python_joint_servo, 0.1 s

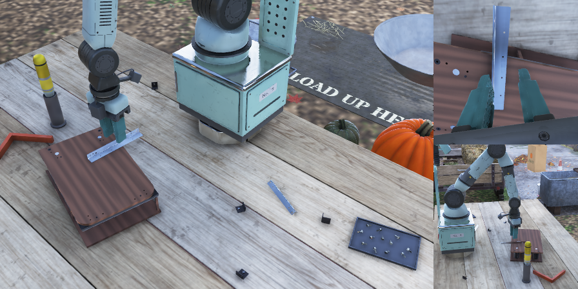R joints 10 35 -1 132 4 12 -23, 343 -94 125, 0 0 -100, -14 99 0, 32. Camera 835 708 871, -56 -51 -66, -67 75 -1
arm.servo_j([0.168, 0.619, -0.023, 2.305, 0.073, 0.216, -0.400])
arm.gripper.move(0.032)

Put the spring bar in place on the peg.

arm.servo_j([0.143, 0.645, -0.050, 2.305, 0.172, 0.192, -0.276])
